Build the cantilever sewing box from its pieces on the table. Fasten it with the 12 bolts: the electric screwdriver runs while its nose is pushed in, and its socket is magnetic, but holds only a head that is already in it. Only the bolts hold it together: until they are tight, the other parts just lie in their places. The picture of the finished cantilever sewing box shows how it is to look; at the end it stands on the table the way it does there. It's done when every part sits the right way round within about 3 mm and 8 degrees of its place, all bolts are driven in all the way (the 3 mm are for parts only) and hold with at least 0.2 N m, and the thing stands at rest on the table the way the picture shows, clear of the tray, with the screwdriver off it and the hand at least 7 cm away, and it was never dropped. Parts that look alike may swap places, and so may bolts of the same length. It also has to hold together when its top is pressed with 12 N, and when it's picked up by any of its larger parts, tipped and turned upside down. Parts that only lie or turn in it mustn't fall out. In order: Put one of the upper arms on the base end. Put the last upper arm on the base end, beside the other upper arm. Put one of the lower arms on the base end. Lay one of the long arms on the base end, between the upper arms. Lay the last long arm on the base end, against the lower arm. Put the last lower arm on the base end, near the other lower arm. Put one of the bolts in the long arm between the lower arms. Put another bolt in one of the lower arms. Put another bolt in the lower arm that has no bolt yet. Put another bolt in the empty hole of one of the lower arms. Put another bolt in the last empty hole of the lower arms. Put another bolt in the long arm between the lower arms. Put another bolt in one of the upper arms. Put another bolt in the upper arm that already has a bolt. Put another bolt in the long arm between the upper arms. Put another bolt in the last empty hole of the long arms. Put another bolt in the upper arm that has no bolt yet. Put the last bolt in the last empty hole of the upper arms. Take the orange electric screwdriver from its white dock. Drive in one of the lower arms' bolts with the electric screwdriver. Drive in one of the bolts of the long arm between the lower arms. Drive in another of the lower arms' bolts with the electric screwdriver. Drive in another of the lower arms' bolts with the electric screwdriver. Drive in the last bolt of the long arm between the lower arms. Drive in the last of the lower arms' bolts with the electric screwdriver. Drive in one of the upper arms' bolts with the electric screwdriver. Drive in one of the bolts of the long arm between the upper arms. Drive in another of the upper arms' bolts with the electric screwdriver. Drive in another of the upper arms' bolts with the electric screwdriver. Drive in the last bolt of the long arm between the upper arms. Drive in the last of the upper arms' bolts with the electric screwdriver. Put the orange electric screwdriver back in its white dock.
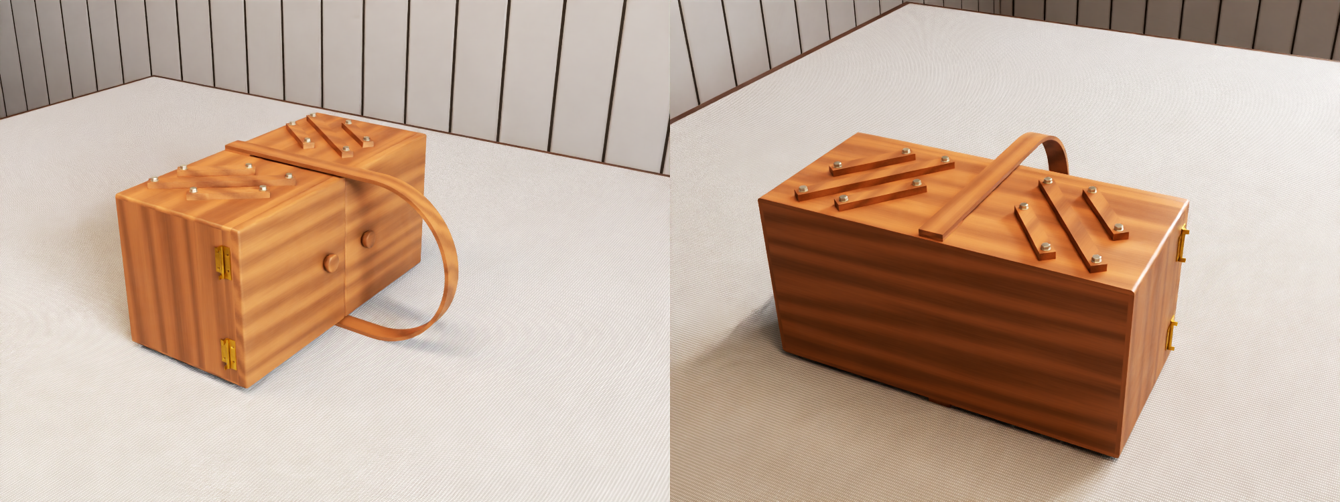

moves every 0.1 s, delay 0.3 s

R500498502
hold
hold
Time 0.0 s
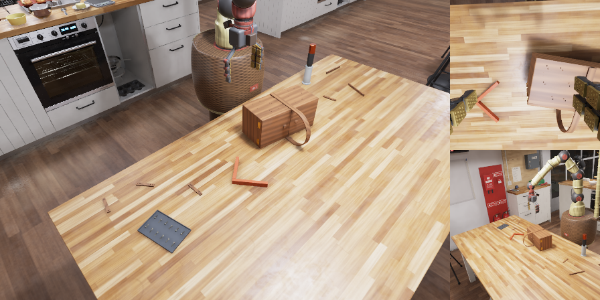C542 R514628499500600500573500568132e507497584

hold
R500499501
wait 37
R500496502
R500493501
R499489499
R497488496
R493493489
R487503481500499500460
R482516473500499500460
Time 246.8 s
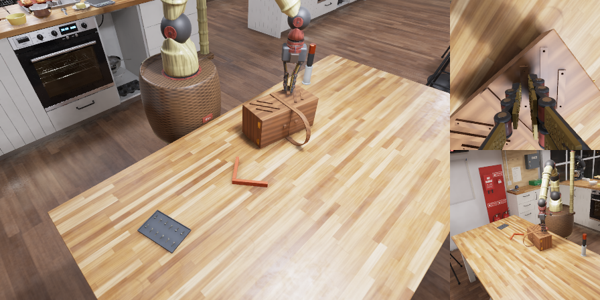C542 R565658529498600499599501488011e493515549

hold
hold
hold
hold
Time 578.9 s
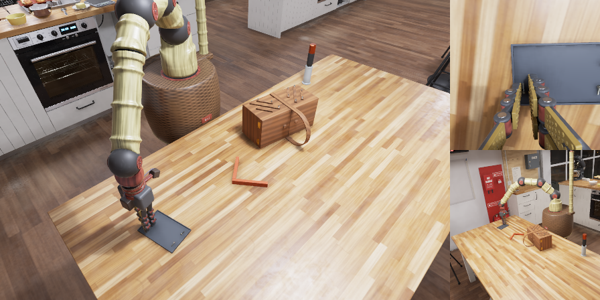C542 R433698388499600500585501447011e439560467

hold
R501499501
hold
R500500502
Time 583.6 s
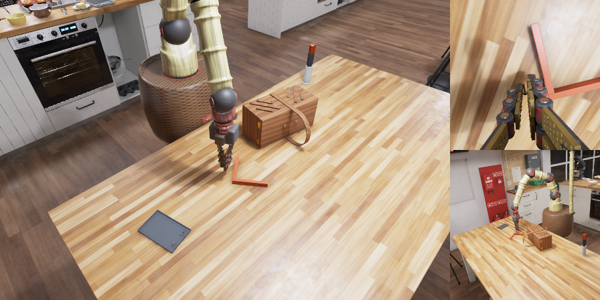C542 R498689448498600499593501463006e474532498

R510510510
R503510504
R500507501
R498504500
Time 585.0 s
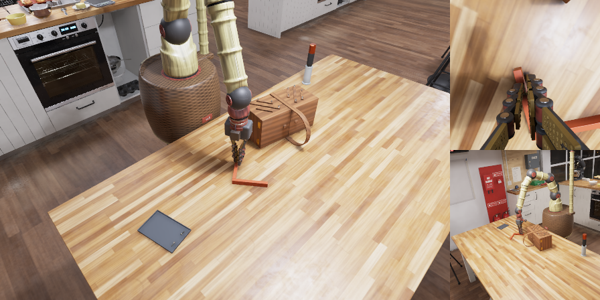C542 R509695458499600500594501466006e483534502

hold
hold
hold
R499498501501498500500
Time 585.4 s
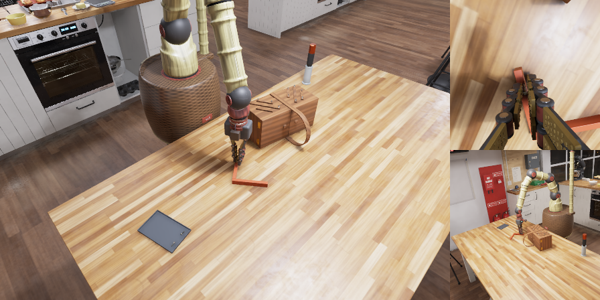C542 R508695458499600500594501466016e483534502

R499498501502494499500
R499497499505490498500
R499497498509486498500
R499497497514488497500
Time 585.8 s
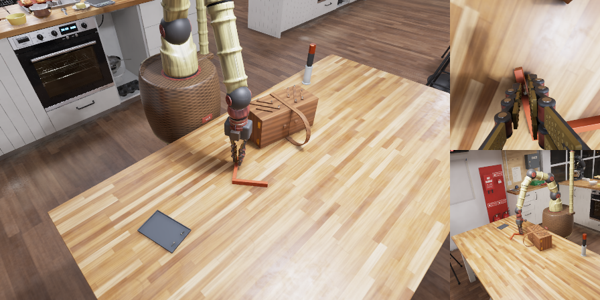C542 R508695458499600501595501468010e483534502

R498499498517493497500
R498499497519497496500
R498498497520499496500
R499498497520500496500
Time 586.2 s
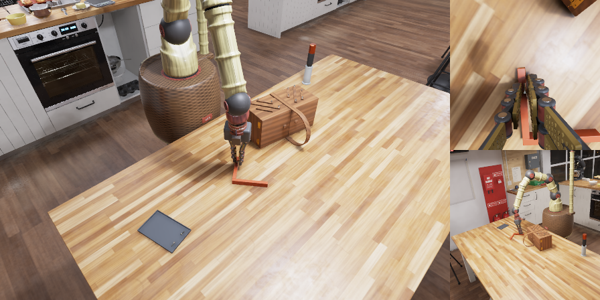C542 R508694458501599515599501484010e481536497

R499499498520500497500
R499499498521500497500
R499500498521500497500
R499500498521500497500
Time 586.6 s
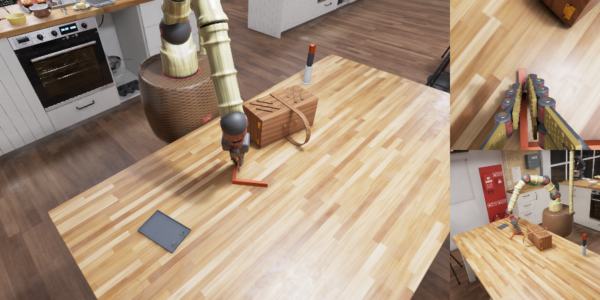C542 R508694456506591541599500486010e480545486

R499500499520500497500
R499500499520501497500
R499501500520501498500
R500502500521500498500
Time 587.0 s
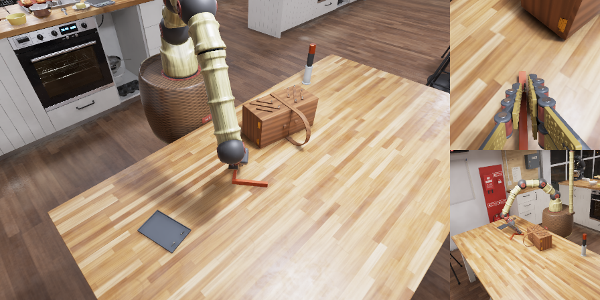C542 R508694454509572568599500486010e478564471

R500501499521500497500
R499502500520500497500
R499502500519500497500
R499502501515500498500
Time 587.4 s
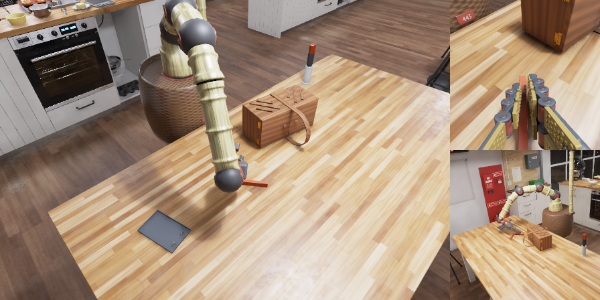C542 R508695453511553584599501486010e478578464

R500501501511500499500
hold
hold
R500498502500501500500
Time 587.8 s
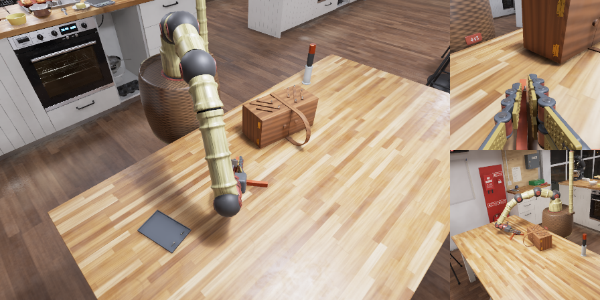C542 R507696452513531594599500487010e477598459

hold
hold
hold
hold
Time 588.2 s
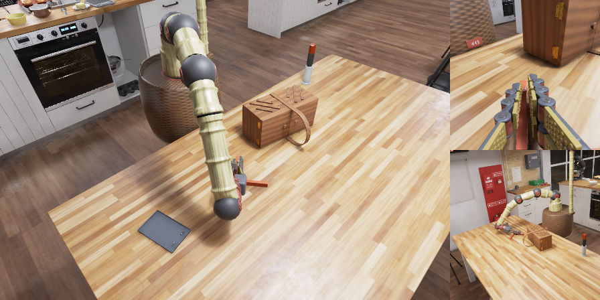C542 R507696452513528595599501486010e477602458

R500498502
R500498503
R500499504
R500499504
R500500503
R501499502500500500500
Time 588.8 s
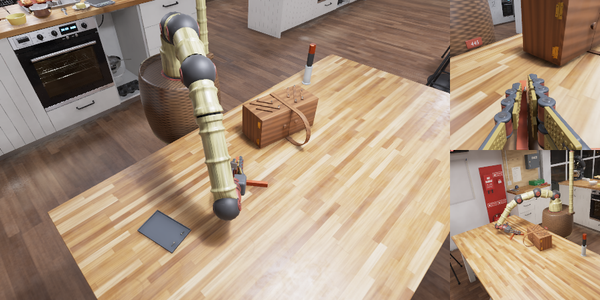C542 R507696452513528595599501486010e477602458

R500499502500500500490
hold
hold
hold
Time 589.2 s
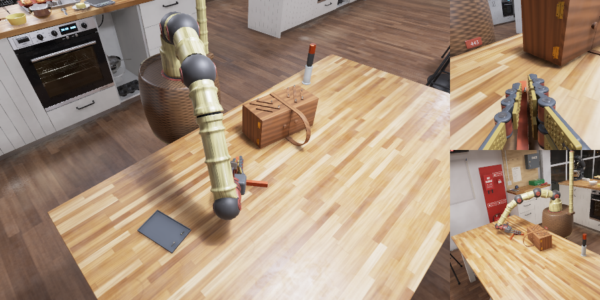C542 R507697453513528595599501486010e477602458

R500498501
hold
hold
hold
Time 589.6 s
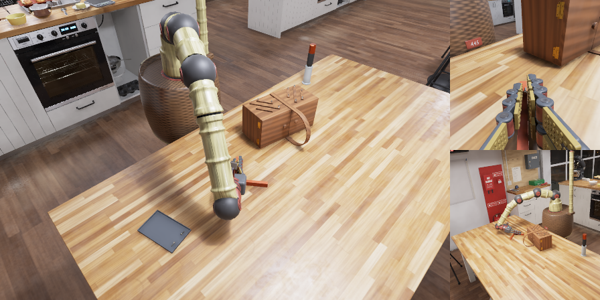C542 R507697453513528595599501486007e477602458

hold
hold
hold
hold
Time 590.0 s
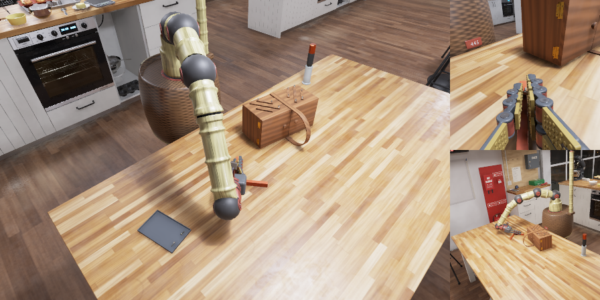C542 R507696453513528595599501486006e477602458

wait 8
R500497502
R500494502
R500489502
R499485503499500500500
R500481505496500500500
R501479507493499499500
R503478511489499498500
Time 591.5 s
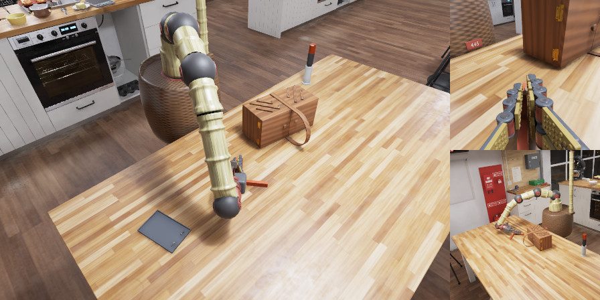C542 R507695453513528595599501486006e477600459

R504480515486498498500
R505481518483498498500
R505481522481497498500
R505479523479497497500
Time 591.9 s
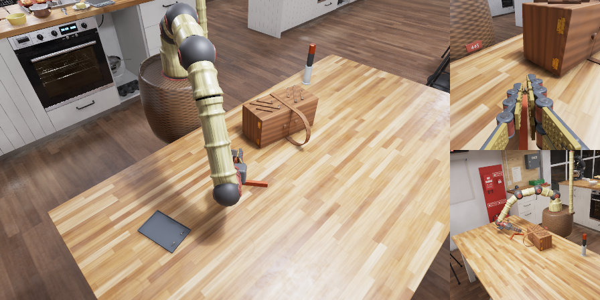C542 R508688456513536592599498486006e477586461

R505477523479497497500
R506476523479496497500
R507476524478495498500
R508475525477494498500
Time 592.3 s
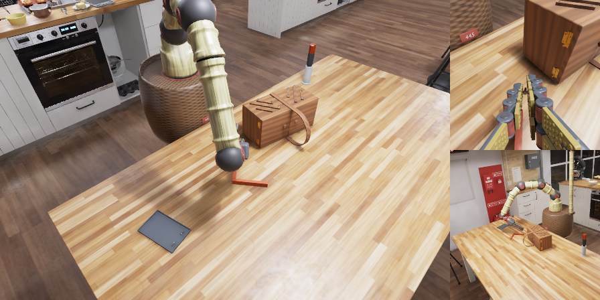C542 R510681464513558580599491491006e478560472

R508473528477494498500
R509470531476493498500
R511468533475492499500
R511468535475491500500
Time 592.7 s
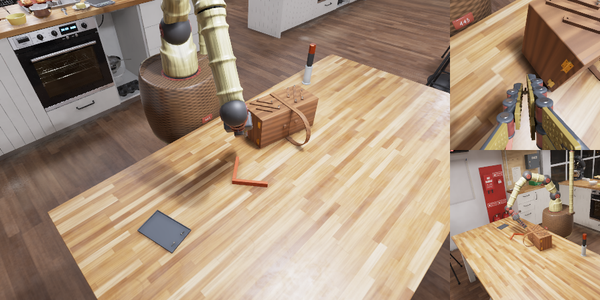C542 R513672473511580560599486500006e478535493

R510469538475490500500
R510472541476488500500
R512477543478488500500
R512486540482488501500
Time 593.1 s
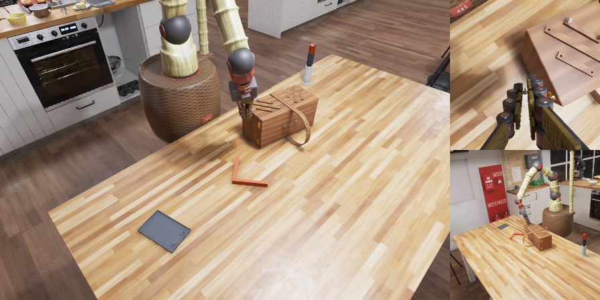C542 R517660486508595529598487516006e473515522

R510495534487490501500
R506503524492493501500
R503508515496496500500
R501508507499498500500
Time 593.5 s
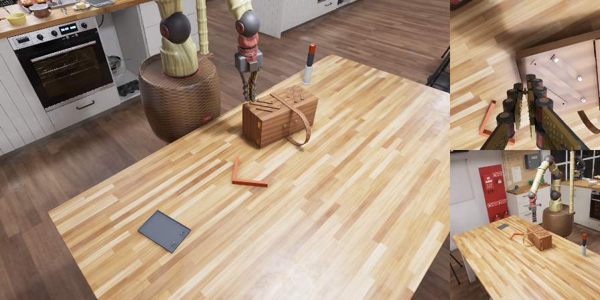C542 R521651503505600498594496535006e464505548

R499506503
R498503501
hold
hold
